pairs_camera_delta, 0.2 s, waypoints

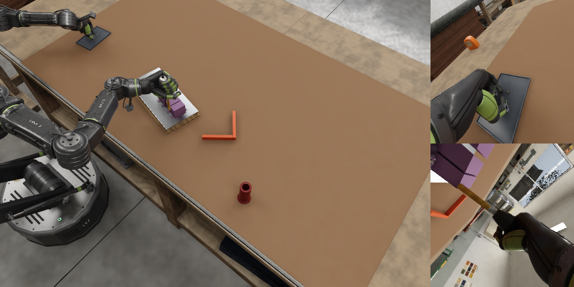R -124 -174 1178, 88 41 -23, 46 -72 52, 0, tips 35 63 103, 20 36 70, 6 35 70, -9 31 64, -22 31 61. L -595 -527 1648, 20 46 87, 20 85 -50, 1, tips 17 -35 106, 18 -58 108, 6 -43 74, -10 -40 66, -21 -39 60. Base. Camera 1863, 0 -54 -84

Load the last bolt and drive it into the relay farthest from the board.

R: position x=+0 y=+0 z=+0 rotation rx=+0.2 ry=-0.2 rz=+0.1 thumb thumb_x=-1 thumb_y=+3 thumb_z=-2 index index_x=+1 index_y=+8 index_z=-13 middle middle_x=+0 middle_y=+8 middle_z=-11 ring ring_x=-2 ring_y=+10 ring_z=-10 little little_x=+1 little_y=+10 little_z=-9 | L: position x=+2 y=+2 z=+4 rotation rx=+0.0 ry=-0.7 rz=-1.9 grip=+1 thumb thumb_x=+0 thumb_y=+0 thumb_z=+0 index index_x=+0 index_y=+0 index_z=-1 middle middle_x=+0 middle_y=+0 middle_z=+0 ring ring_x=+0 ring_y=+0 ring_z=+0 little little_x=+0 little_y=+0 little_z=+0 | base forward=+0 left=+0 turn_left=+0.0
